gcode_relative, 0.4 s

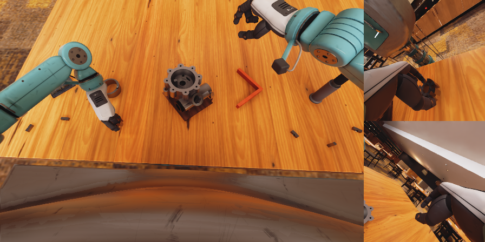R 529 -129 282, 47 33 -82, 67 47 57, 9, tips 15 30 124, 15 63 125, 6 44 74. L 348 247 55, 1 1 -100, 83 56 1, 31, tips 14 -15 124, 14 -79 125, 6 -45 63. Base. Head 3 66. Camera 122 3 593, 40 2 -92, 4 -100 0

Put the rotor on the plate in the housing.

T1 G91 G1 X0.0 Y0.0 Z0.0 A0.0 B0.0 C0.0 S8.8
T2 G91 G1 X12.3 Y-19.3 Z18.9 A0.7 B-0.6 C14.6 S16.0
